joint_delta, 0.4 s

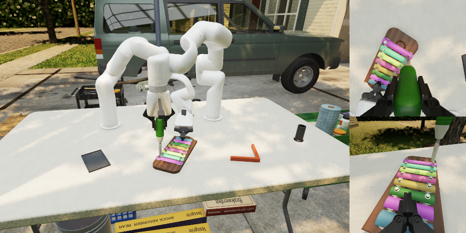R joints 82 37 -2 118 -75 74 155, 342 67 805, 90 -27 -33, -29 -96 0, 0. L joints 30 22 16 95 -8 64 48, 478 -66 951, 1 0 -100, 0 -100 0, 35. Camera 1308 -144 1360, -90 16 -41, 17 99 0

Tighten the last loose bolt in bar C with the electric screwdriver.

R498503501501499492501500 L462486487506509509447465
